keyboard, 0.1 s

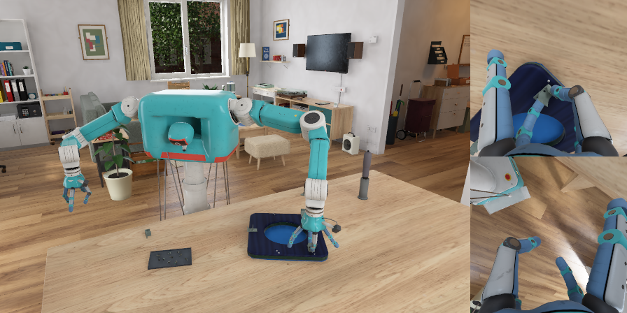R -672 604 1228, 0 100 0, -99 0 -16, 37, tips 0 -25 123, 96 0 109, 0 26 123, -94 0 111. L 254 650 956, 0 100 1, -6 1 -100, 17, tips 0 13 123, 85 0 118, 0 -18 123, -75 0 122. Base. Camera 703, -1 32 95, 100 2 0

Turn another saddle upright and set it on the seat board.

L> d1 f2 s4 x15
